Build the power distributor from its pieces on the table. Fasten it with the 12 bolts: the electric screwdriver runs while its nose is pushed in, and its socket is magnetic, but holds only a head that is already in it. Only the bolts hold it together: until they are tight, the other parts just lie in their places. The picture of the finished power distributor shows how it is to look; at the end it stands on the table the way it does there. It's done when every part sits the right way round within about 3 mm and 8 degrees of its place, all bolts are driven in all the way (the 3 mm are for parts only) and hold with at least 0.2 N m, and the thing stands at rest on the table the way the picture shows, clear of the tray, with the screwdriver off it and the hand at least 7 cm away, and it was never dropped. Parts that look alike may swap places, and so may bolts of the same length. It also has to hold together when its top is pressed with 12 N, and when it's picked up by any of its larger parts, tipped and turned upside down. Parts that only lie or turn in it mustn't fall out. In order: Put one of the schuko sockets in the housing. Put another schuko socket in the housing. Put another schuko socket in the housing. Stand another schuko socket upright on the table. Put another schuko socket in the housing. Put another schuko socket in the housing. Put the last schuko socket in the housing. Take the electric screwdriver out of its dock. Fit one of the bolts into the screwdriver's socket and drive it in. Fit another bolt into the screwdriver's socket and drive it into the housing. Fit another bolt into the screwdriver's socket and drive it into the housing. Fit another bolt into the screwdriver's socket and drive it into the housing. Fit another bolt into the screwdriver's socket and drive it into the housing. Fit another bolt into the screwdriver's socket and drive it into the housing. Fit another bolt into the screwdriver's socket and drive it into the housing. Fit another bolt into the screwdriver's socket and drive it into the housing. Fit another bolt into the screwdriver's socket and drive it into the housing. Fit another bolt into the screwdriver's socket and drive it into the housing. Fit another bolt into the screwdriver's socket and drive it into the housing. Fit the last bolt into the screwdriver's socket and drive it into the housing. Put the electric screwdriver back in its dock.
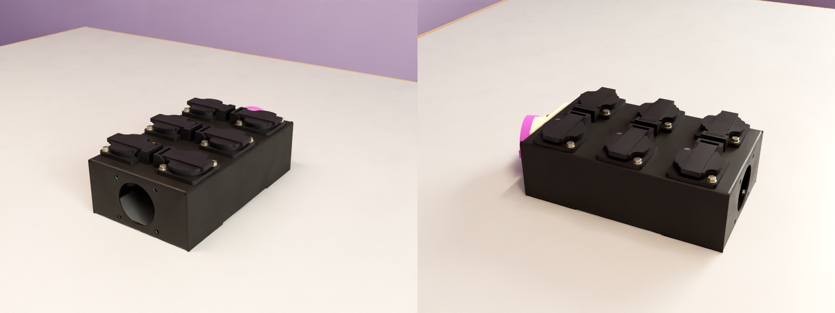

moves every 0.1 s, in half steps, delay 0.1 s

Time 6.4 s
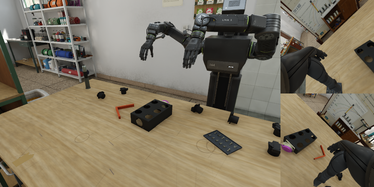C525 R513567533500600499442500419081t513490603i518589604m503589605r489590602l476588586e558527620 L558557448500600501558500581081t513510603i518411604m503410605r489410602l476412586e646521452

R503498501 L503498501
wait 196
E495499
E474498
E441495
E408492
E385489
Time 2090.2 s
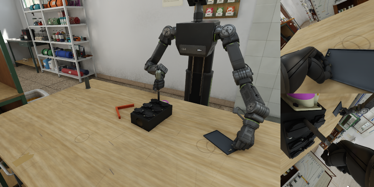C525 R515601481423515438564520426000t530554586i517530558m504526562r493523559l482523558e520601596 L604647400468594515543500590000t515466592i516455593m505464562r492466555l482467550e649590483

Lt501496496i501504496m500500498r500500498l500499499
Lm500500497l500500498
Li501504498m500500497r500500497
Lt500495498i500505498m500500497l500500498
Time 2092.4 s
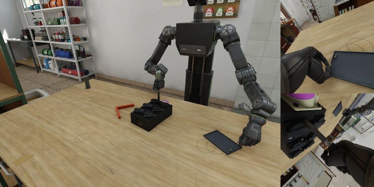C525 R515601481423515438564520426000t530553586i517530558m505526562r493523559l482523558e520601596 L608640398468594515543500590000t515466590i516455592m505463556r492465550l482466545e653589482

Ri500507488 Ll500500501
hold
hold
hold
Lm500500501
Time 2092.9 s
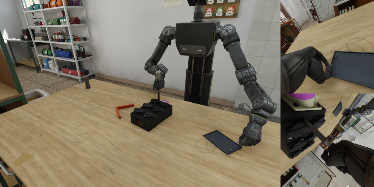C525 R515601481423515438564520426000t530554586i517530558m505526562r493523559l482523558e520601596 L608640397468594515543500590000t515467590i516455592m505463557r492465550l482466546e653589482

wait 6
Lt500498499
hold
hold
hold
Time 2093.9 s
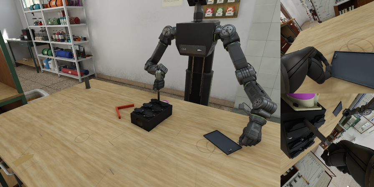C525 R515601481423515438564520426000t530554586i517530558m505526562r493523559l482523558e520601596 L608640397468594515543500590000t515467590i516455592m505463557r492465550l482466546e653589482

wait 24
Ri501507488m499514488
hold
hold
hold
hold
Rm500513487
hold
hold
hold
hold
Ri500507488
hold
hold
hold
hold
hold
hold
Lt499498499
hold
hold
hold
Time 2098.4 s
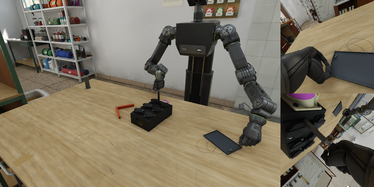C525 R515601481423515438564520426000t530554586i517530558m505526562r493523559l482523558e520601596 L608640397468594515543500590000t514467590i516455592m505463557r492465550l482466546e653589482

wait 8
Rl498511479
hold
hold
hold
hold
Rl499511478 Lt501498499
hold
Rm500513487
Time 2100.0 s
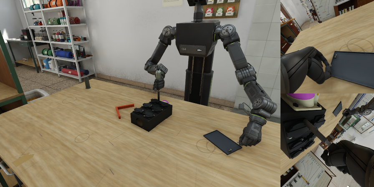C525 R515601481423515438564520426000t530554586i517530558m505526562r493523559l482523558e520601596 L608640397468594515543500590000t515467590i516455592m505463557r492465550l482466546e653589482

hold
Rl500512478
hold
hold
Ri501507488
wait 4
Rm499513487 L501498504
R501494504 L499498518500498500500
R501490504l498511478 L493498538500494500500
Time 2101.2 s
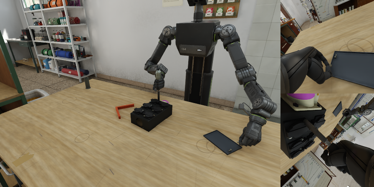C525 R515601481423515438564520426000t530553586i517530558m504526562r493523559l483523558e520601596 L608640398468594515543500590000t515467590i516455592m505463557r492465550l482466546e653589483

R501478504 L491498564500490500500
R501464504i500507488 L487500587500486500500
R501458504 L485500604500482500500
R502458503 L481500609500482500500
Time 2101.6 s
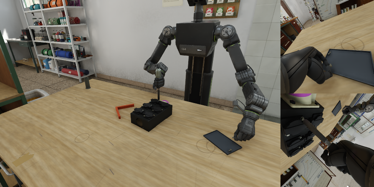C525 R515597481423514438564520425000t530554586i517530558m504526562r493523559l482523558e519600596 L606640410468594513536500593000t515467590i516455592m505463557r492465550l482466546e660597494

R501470502 L482500610500482500500
L483500612501482502500
L484500612501482502500
Rm500513487l499512478 L484500612501480502500
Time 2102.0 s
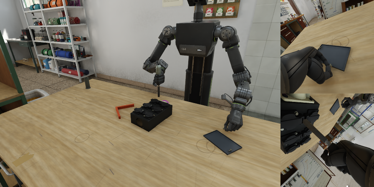C525 R515593481423514438564520425000t530554586i517530558m504526562r493523559l482523558e517599594 L603641428467594509526500597000t515467590i516455592m505463557r492465550l482466546e665604510

L484502609500480500500t500498499
L486504608500480500500
L487504610500482500500
L487504610501482502500e500510597
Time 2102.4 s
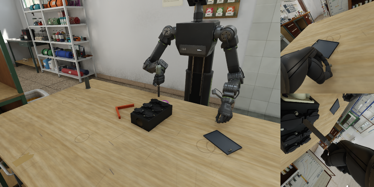C525 R515593481423514438564520425000t530554586i517530558m505526562r493523559l482523558e517599594 L601641446466594505514500599000t515467590i516455592m505463557r492465550l482466546e664609528

Rl499512478 L487504610500482500500e515500584
L484502609500482500500e525492571
L482502610500482500500e528488564
L482500610501482502500e527486560
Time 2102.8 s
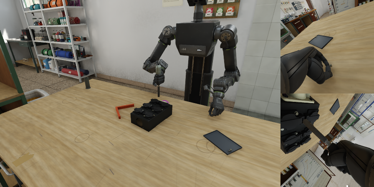C525 R515593481423514438564520425000t530554586i517530558m505526562r493523559l482523558e517599594 L598642465466594501503501600000t515467590i516455592m505463557r492465550l482466546e667608542

L485502604501482502500e527486550
L488506594501484502500e526486535
L491516569500488500500e527488513
L496526538
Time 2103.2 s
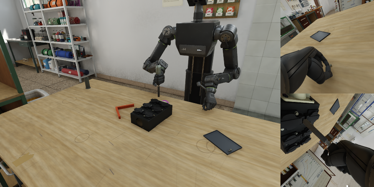C525 R515593481423514438564520425000t530554586i517530558m505526562r493523559l482523558e517599594 L596643481465594497493501600000t515467590i516455592m505463557r492465550l482466546e671606549

L499522516
L501514504
hold
hold
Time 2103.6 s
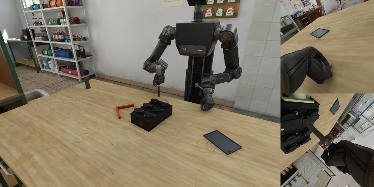C525 R515593481423514438564520425000t530554586i517530558m505526562r493523559l482523558e517599594 L596646482466594497493500600000t515467590i516455592m505463557r492465550l482466546e672606549

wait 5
L501500502
L501504502
L501506502
L501508502
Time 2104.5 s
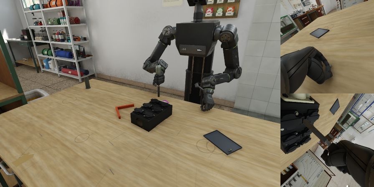C525 R515593481423514438564520425000t530554586i517530558m505526562r493523559l482523558e517599594 L596647482466594497493500600000t515467590i516455592m505463557r492465550l482466546e672606549

L501508502
L501506502
L501506502
L501506502
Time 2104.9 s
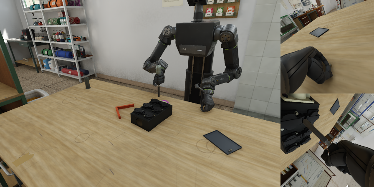C525 R515593481423514438564520425000t530554586i517530558m505526562r493523559l482523558e517599594 L596648482465594497493500600000t515467590i516455591m505463557r492465550l482466546e672606549

L501498502
L501498502
hold
hold
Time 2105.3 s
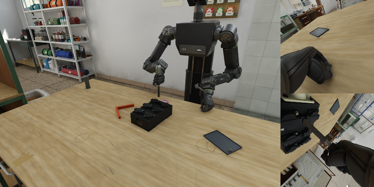C525 R515594481423515438564520425000t530554586i517530558m505526562r493523559l482523558e517599594 L596648482466594497493500600000t515467590i516455591m505463557r492465550l482466546e672606549

hold
hold
hold
hold
hold
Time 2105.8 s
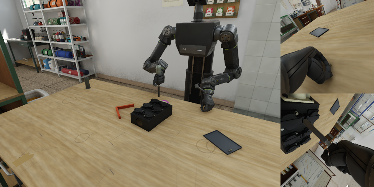C525 R515593481423514438564520425000t530554586i517530558m505526562r493523559l482523558e517599594 L596648482466594497493500600000t515467590i516455591m505463557r492465550l482466546e672606549

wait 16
Li501502499
Lt500499500i500501500
L501498502t500501500i500499500
Lt500502500i499498500
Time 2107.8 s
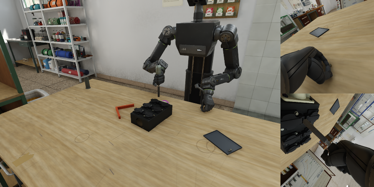C525 R515593481423514438564520425000t530554586i517530558m505526562r493523559l482523558e517599594 L596648482466594497493500600000t515467590i516455592m505463557r492465550l482466546e672606549

Lt500503500i500497500
Li500497500m500500502r500500502l500500501
Lr500501503l500501502
Lt500501500r500502503l501501502
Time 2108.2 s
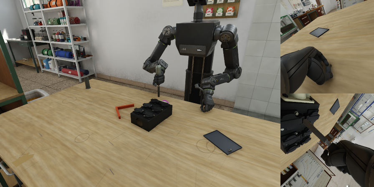C525 R515593481423514438564520425000t530554586i517530558m505526562r493523559l482523558e517599594 L596648482466594497493500600000t515469590i516452592m505463558r492465551l482466546e672606549

Lt500503500i499497500m500500502r500501503l501501503
hold
Ri501507488 Lm500500502
Lm500500502r500500501
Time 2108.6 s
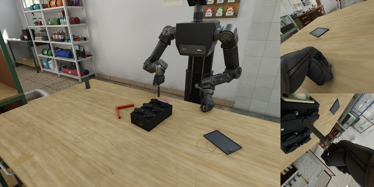C525 R515593481423514438564520425000t530553586i517530558m505526562r493523559l482523558e517599594 L596647482466594497493500600004t515473590i515449592m505463562r492466555l482467550e672606549

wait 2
Lm500500501
L501496502
L501490502
L501476502500502500500
L503468500500508500500
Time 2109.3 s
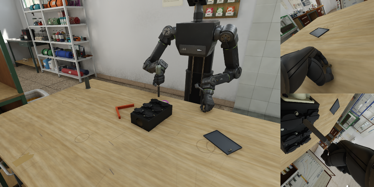C525 R515593481423514438564520425000t530553586i517530558m505526562r493523559l482523558e517599594 L596647482466594497493500600004t515473590i515449592m505463562r492466555l482467550e672606549

L502472499500528497500
L499482498499550496500
L498492497498568494500
L496496495498578494500
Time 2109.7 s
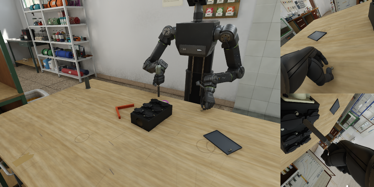C525 R515593481423514438564520425000t530553586i517530558m505526562r493523559l482523558e517599594 L595643482467594503511501599004t515473590i515449592m505463562r492466555l482467550e680603540

L495496496498584494500
L495496496498586494500e558432350
L496496498496586495500
L497498500496586495500
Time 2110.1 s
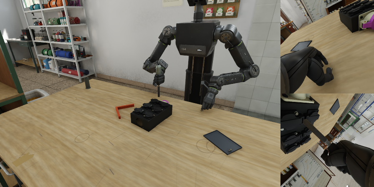C525 R515593481423514438564520425000t530553586i517530558m505526562r493523559l482523558e517599594 L594642482476596515556501583004t515473590i515449592m505463562r492466555l482467550e690594517

L497496500495584496500
L497496500495584496500
Ri500507489 L498496497495584496500
L498496497493584498500
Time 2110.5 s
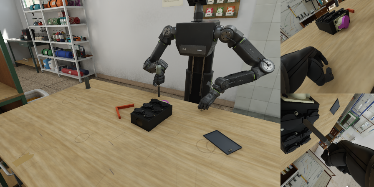C525 R515593481423514438564520425000t530553586i517530558m505526562r493523559l482523558e517599594 L594642482488597521588501547004t515473590i515449592m505463562r492466555l482467550e691581496

L498494497493584498500
L494494499493584500500
L494494499493586500500
L491496502494586502500
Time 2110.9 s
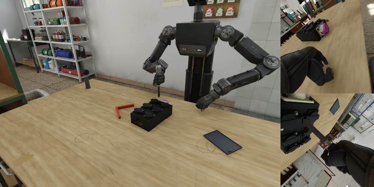C525 R515593481423514438564520425000t530554586i517530559m505526562r493523559l482523558e517599594 L594642481500598520600500500004t515473590i515449592m505463562r492466555l482467550e685577486

Ri500507488 L492496503494586502500
L492496503495586504500
L495496504494584505500
L495496504494584505500
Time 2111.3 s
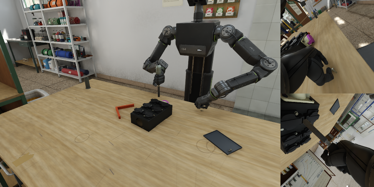C525 R515593481423515438564520425000t530554586i516530558m505526562r493523559l482523558e517599594 L592642481507599514584501446004t515473590i515449592m505463562r492466555l482467550e676579482

L495496504494584505500e436500468
Rl499511479 L495496504494584505500e432482456
L497496502495584506500e430466450
L496496501496580505500e433462453
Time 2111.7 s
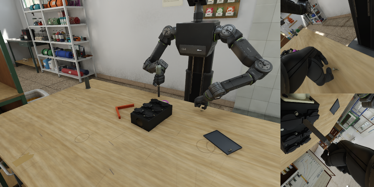C525 R515593481423514438564520425000t530554586i516530559m505526562r493523559l482523558e517599594 L592641481508599507554501416004t515473590i515449592m505463562r492466555l482467550e665577476

L497494500496568505500e440466463
L498496501497550502500e453472473
L500498503498530501500
Le482486489
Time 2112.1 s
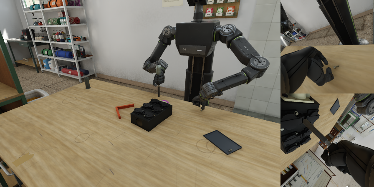C525 R515593481423514438564520425000t530554586i516530559m505526562r493523559l482523558e518599594 L591641481507600502518501402004t515473590i515449592m505463562r492466555l482467550e657572471

L501502502
Le493488490
hold
hold
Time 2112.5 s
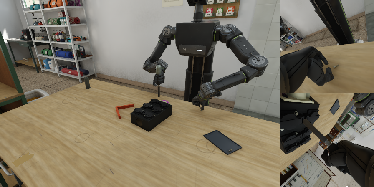C525 R515593481423514438564520425000t530554586i516530559m505526562r493523559l482523558e517599594 L591641481507600502516501401004t515473590i515449592m505463562r492466555l482467550e656571469

hold
hold
hold
hold
hold
Ri501507488
hold
hold
hold
hold
hold
hold
hold
Ri500507488
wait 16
Rr498514485
hold
hold
hold
L501500502
L505504504e499496498
L508508504
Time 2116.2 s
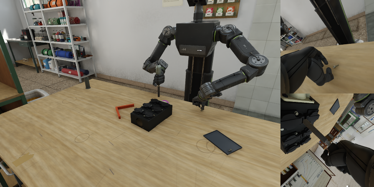C525 R515593481423514438564520425000t530554586i517530558m505526562r493523559l482523558e517599594 L591642481507600502516501401004t515473590i515449592m505463562r492466555l482467550e656570469

L508510504e499490496
L510510503
L510510503e498490494
L511510504
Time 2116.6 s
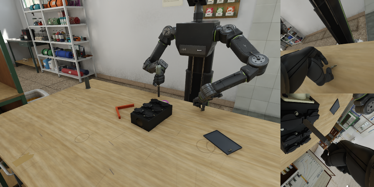C525 R515593481423515438564520425000t530554586i517530558m505526562r493523559l482523558e517599594 L593644482507600502516501401004t515473590i515449592m505463562r492466555l482467550e656569468

Rr498514486 L510510503e499490496
L510510503
L510508503
L508508504
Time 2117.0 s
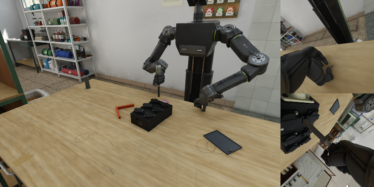C525 R515593481423514438564520425000t530554586i517530558m505526562r493523559l482523558e517599594 L595646482507600502516501401004t515473590i515449592m505463562r492466555l482467550e656568468

L505510504
Rm499514488 L502510503
L500508503
L498506501
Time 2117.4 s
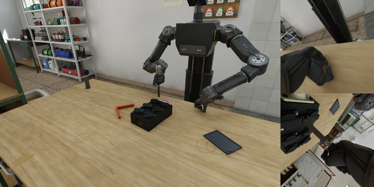C525 R515593481423514438564520425000t530554586i517530559m504526562r493523559l482523558e517599594 L595647482507600502516501401004t515473590i515449592m505463562r492466555l482467550e656569468

L500506500
L501506502
Rm500513487 L501506502
L501498502
hold
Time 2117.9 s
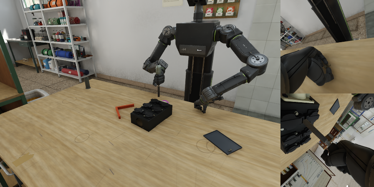C525 R515593481423514438564520425000t530554586i517530559m504526562r493523559l482523558e517599594 L595648482507600502516501401004t515473590i515449591m505463562r492466555l482467550e656569469

hold
Rr499515486
hold
hold
hold
hold
hold
hold
Rr498514486
hold
Rm500513487
hold
hold
hold
hold
hold
Ri501507488
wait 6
Lt500499500i500501500
Lt500497499i500503499m500500499
Lt500495498i501505498m500500497r500500498l500500498
Rr498514486 Lt500495498i501505498
